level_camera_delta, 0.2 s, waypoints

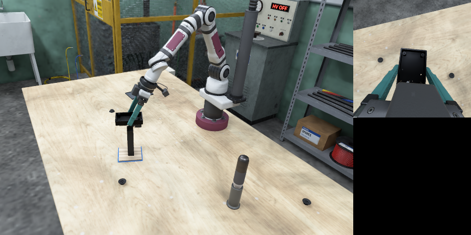R -154 547 922, -43 90 -9, -17 1 98, 71. Camera 728, 3 50 86, 100 -6 0

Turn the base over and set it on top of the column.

R498508497501500501494
